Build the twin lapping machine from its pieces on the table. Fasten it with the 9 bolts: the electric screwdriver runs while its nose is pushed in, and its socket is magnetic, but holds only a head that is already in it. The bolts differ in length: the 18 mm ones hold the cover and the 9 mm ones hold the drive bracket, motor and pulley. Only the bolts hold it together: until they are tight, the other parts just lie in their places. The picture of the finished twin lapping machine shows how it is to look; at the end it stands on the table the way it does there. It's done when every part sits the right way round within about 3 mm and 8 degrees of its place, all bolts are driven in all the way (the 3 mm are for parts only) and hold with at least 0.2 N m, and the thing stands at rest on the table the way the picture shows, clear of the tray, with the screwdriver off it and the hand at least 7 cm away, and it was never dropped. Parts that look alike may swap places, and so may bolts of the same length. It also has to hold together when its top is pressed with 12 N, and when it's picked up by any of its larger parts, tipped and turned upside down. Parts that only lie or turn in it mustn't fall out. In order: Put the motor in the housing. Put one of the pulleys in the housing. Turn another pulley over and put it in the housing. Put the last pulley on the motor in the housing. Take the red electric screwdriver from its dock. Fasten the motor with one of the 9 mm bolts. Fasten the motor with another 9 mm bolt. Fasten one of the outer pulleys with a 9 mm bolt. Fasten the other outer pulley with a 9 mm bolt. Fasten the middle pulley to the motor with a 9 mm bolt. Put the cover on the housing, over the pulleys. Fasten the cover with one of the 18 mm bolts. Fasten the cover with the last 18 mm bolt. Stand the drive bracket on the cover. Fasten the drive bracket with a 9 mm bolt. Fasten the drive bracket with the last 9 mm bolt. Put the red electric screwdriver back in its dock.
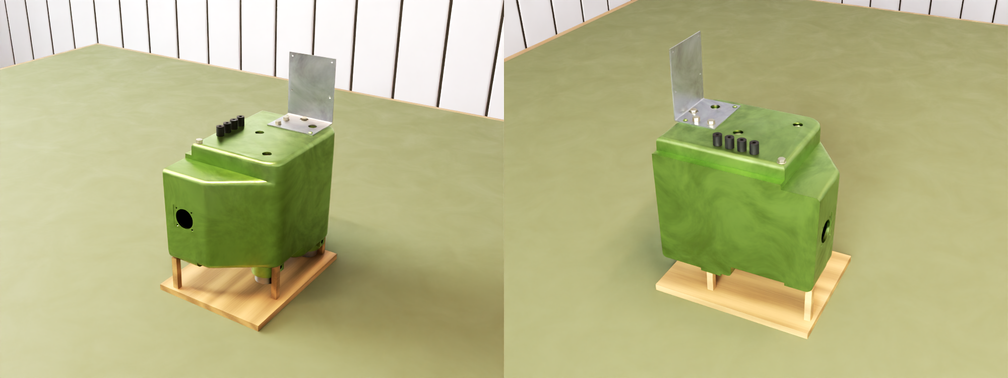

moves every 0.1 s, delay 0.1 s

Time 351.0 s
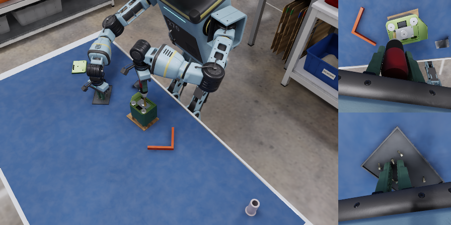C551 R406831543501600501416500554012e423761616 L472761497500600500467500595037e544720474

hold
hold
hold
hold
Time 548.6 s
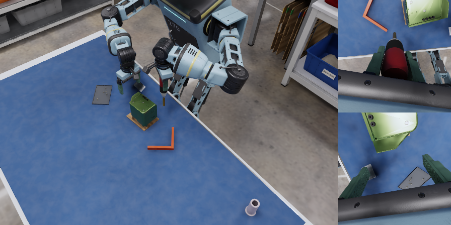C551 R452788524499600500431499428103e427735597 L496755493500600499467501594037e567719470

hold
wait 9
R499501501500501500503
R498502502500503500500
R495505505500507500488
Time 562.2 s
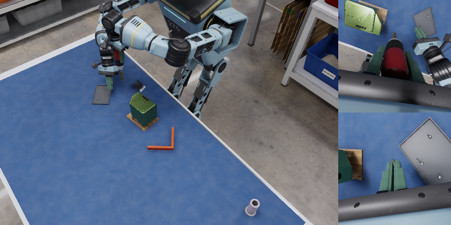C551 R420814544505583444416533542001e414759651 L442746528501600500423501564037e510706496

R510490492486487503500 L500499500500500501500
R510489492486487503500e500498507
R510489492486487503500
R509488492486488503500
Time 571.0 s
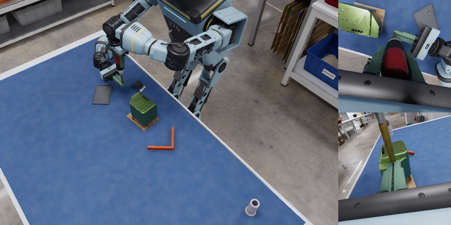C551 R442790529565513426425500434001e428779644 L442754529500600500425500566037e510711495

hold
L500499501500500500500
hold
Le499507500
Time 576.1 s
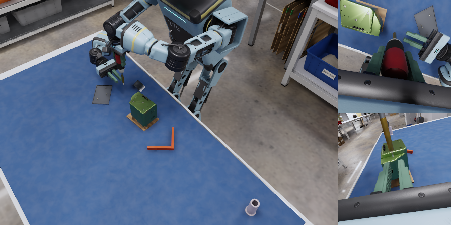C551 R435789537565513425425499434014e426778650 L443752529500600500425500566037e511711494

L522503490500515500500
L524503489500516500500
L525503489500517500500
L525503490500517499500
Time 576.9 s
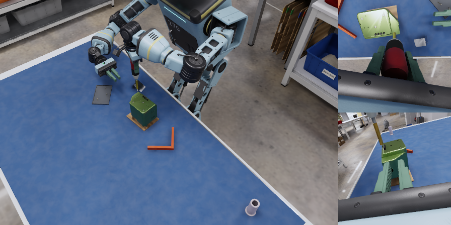C551 R434789538565513425425499434014e426777651 L462755520500600500461500592037e527715481

L505499498
L502499499500501500500
hold
hold
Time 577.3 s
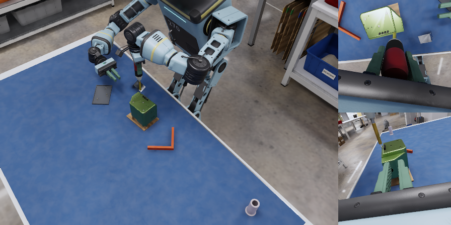C551 R434789538565513425425499434014e426777651 L465755519500600500467500595037e530716480

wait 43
L500500500
L500502500
L500504500
L501504500
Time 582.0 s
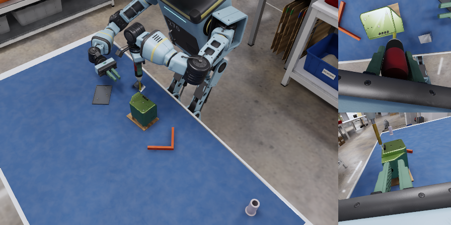C551 R434789538565513425425499434014e426777651 L465756519500600500467500595037e530716480

L500504501
L500504501
L500505500
L500504500
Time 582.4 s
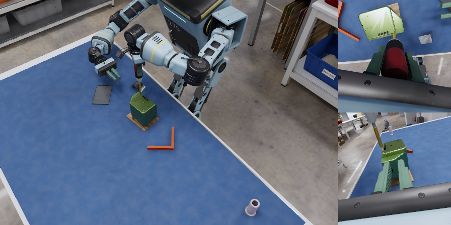C551 R434789538565513425425499434014e426777651 L465758519500600499467500595037e530717480

L500504500
L500504500
L500504500
L500504500
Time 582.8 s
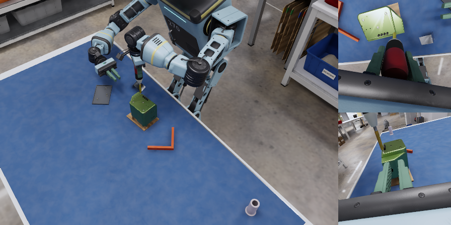C551 R434789538565513425425499434014e426777651 L465760519500600500467500595037e530719479

L500504500
L500504500
L500499500
hold
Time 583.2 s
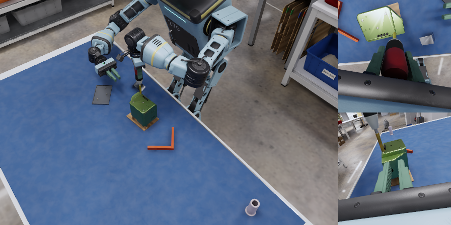C551 R434789538565513425425499434014e426777651 L465762519500600500467500595037e530719479

hold
hold
hold
hold
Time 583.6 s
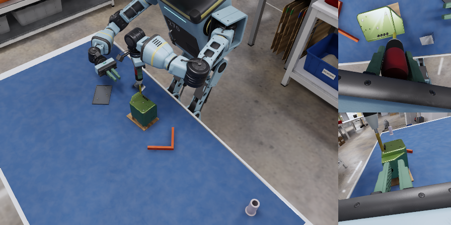C551 R434789538565513425425499434014e426777651 L465762519500600500467500595037e530719479

hold
hold
hold
hold
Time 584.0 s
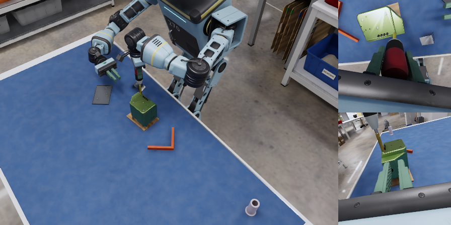C551 R434789538565513425425499434014e426777651 L465762519500600500467500595037e530719479

hold
hold
hold
hold
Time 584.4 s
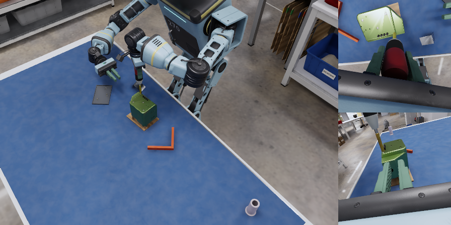C551 R434789538565513425425499434014e426777651 L465762519500600500467500595037e530719479

hold
hold
hold
hold
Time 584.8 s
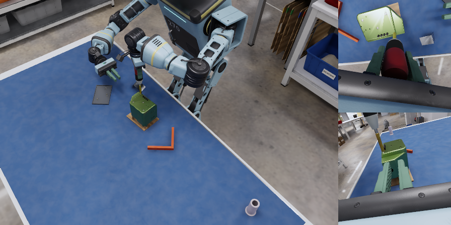C551 R434789538565513425425499434014e426777651 L465762519500600500467500595037e530719479

hold
hold
hold
hold
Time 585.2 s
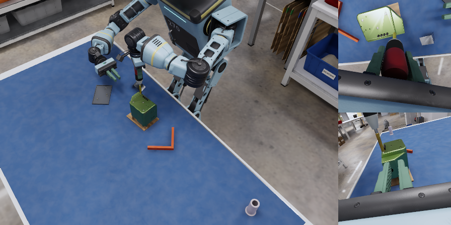C551 R434789538565513425425499434014e426777651 L465762519500600500467500595037e530719479

hold
hold
hold
hold
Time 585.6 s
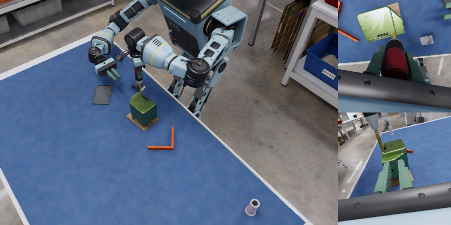C551 R434789538565513425425499434014e426777651 L465762519500600500467500595037e530719479

hold
hold
hold
hold
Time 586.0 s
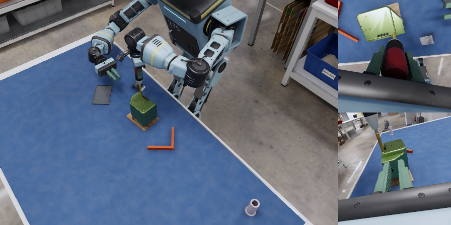C551 R434789538565513425425499434014e426777651 L465762519500600500467500595037e530719479

hold
hold
hold
hold
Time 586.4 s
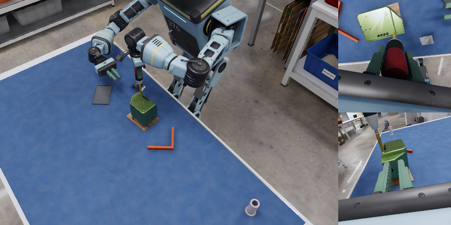C551 R434789538565513425425499434014e426777651 L465762519500600500467500595037e530719479

hold
hold
hold
hold
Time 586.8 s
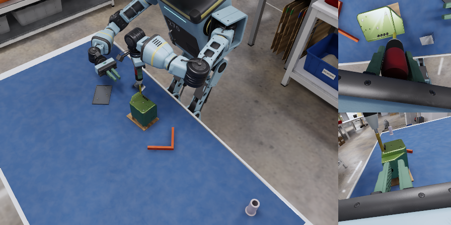C551 R434789538565513425425499434014e426777651 L465762519500600500467500595037e530719479

L500501500
L500503500
L500506500
L500506500
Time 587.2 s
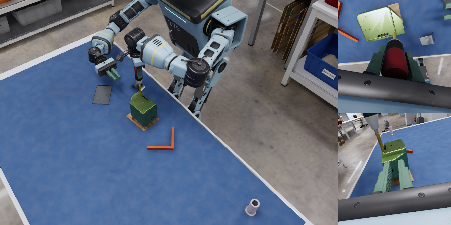C551 R434788538565513425425499434014e426777651 L465762519500600500467501595037e530719479

L500505500
L500505500
L500506500
hold
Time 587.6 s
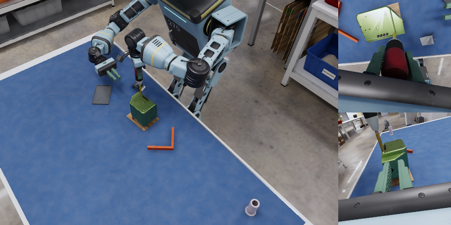C551 R434789538565513425425499434014e426777651 L465763519500600499467501595037e530720479

L500506500
hold
hold
L500506500
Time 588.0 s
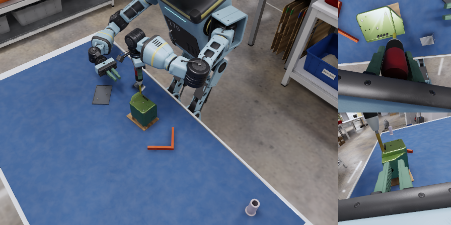C551 R434789538565513425425499434014e426777651 L465763519500600499467501595037e530720479

hold
L500506500
hold
L500506500
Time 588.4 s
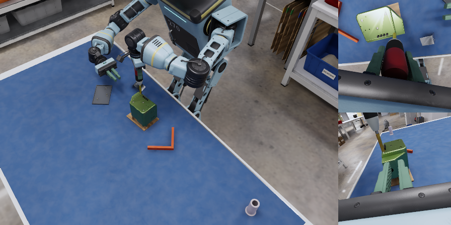C551 R434789538565513425425499434014e426777651 L465763519500600499467501594037e530720479

hold
L500506500
hold
L500507500
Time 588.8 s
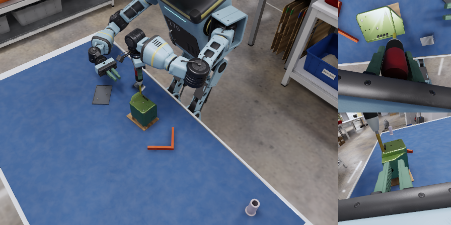C551 R434789538565513425425499434014e426777651 L465763519500600499467501594037e530720479

hold
L500506500
hold
hold
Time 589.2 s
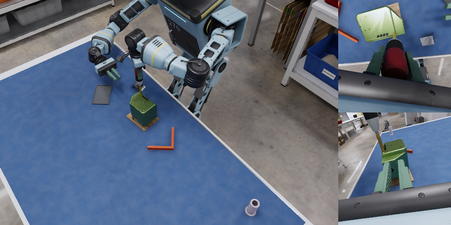C551 R434789538565513425425499434014e426777651 L465763519500600499467501594037e530720479

L500506500
hold
L500506500
hold
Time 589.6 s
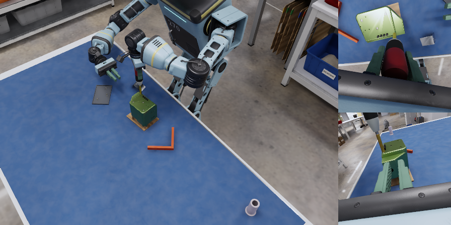C551 R434789538565513425425499434014e426777651 L465763519500600499467501594037e530720479

L500507500
hold
hold
L500506500
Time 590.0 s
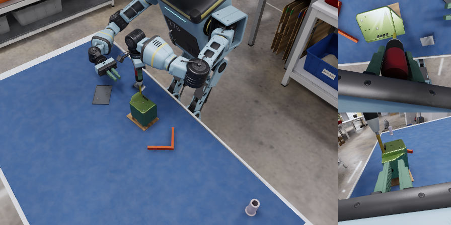C551 R434788538565513425425499434014e426777651 L465764519500600499467501594037e530720479

hold
L500506500
hold
L500506500
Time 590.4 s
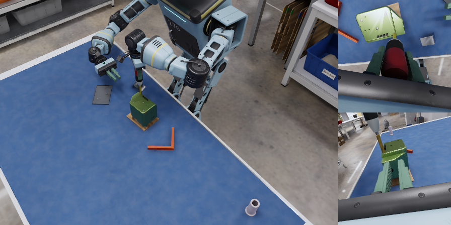C551 R434789538565513425425499434014e426777651 L465764519500600499467501595037e530720479

L500507500
hold
hold
hold
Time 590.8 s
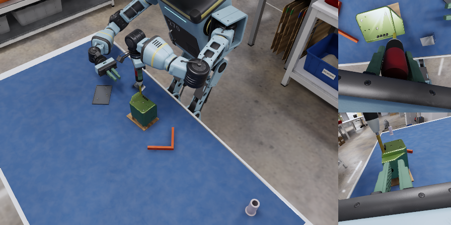C551 R434788538565513425425499434014e426777651 L465764519500600499467501594037e530721479

hold
hold
hold
hold
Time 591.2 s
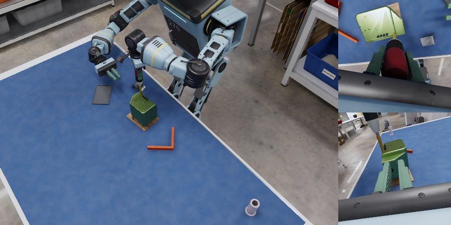C551 R434789538565513425425499434014e426777651 L465764519500600499467501594037e530721479

hold
L500507500
hold
hold
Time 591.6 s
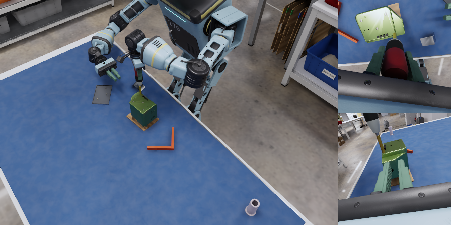C551 R434788538565513425425499434014e426777651 L465764519500600499467501594037e530721479

hold
hold
hold
hold
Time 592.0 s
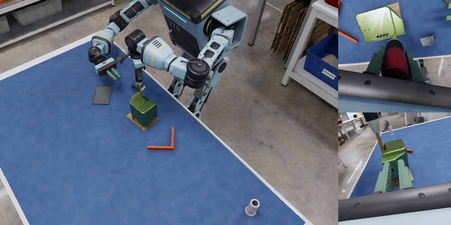C551 R434789538565513425425499434014e426777651 L465764519500600499467501594037e530721479

hold
hold
hold
hold
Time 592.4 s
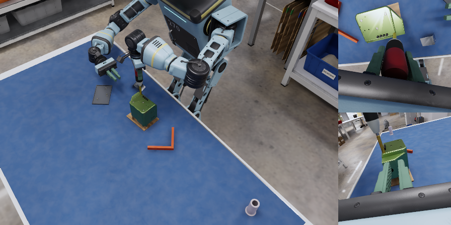C551 R434788538565513425425499434014e426777651 L465764519500600499467501594037e530721479

hold
Le495543505
hold
L500504499e500514501
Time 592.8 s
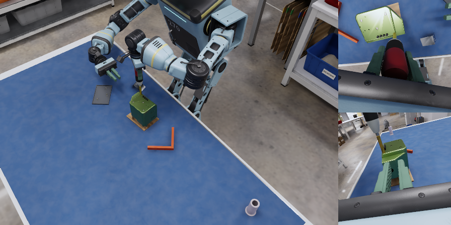C551 R434788538565513425425499434014e426777651 L465764519500600499468501595037e529727480

L500500499
L500495500e501490498
L500491500e501485498
L500486500e501480499
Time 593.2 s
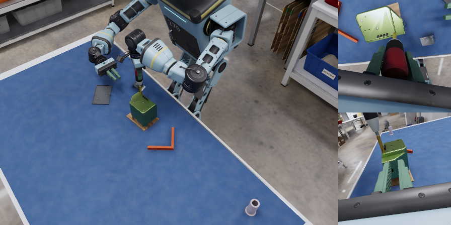C551 R434789538565513425425499434014e426777651 L465763519500600500467501595037e529728480

L500482500e501477500
L500489500
hold
hold
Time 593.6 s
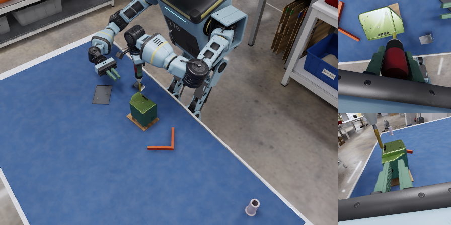C551 R434788538565513425425499434014e426777651 L465758519500600499467501595037e529721480

hold
hold
hold
hold
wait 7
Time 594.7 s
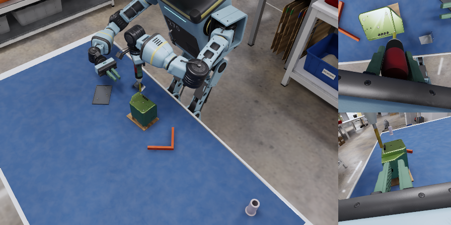C551 R434789538565513425425499434014e426777651 L465758519500600500467500595037e529721480

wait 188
R501500500502500499500 L503497498e503494498
R501499500504500497500 L506494496e508489496
R503498499508500495500 L513488493e515484494
R504497499512500493500 L520484490e522479492
